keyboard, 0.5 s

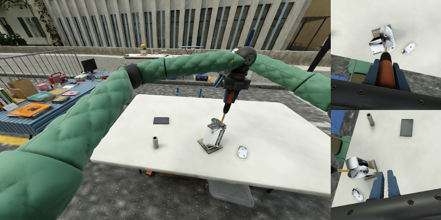R 342 286 713, -45 88 -13, -29 0 96, 10. L 340 293 517, 2 100 0, 99 -2 -12, 29. Base. Camera 678, 0 56 83, 100 1 0

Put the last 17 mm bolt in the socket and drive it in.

L> f5 s1 x29
